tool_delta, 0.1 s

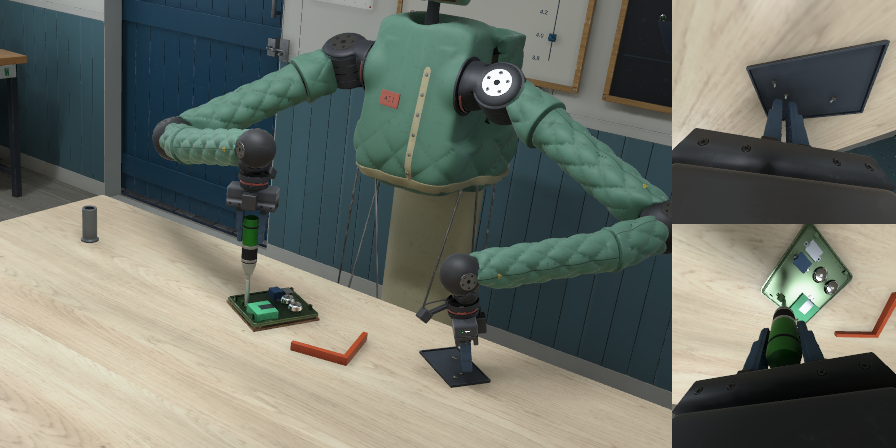R -129 707 1764, 0 100 -1, 99 0 -13, 36. L 360 868 1549, 20 98 -1, 5 0 100, 7. Base. Camera 898, 3 35 94, 100 -9 0

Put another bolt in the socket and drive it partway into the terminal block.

R497501500500500500490 L500500500500500500501 B500500500
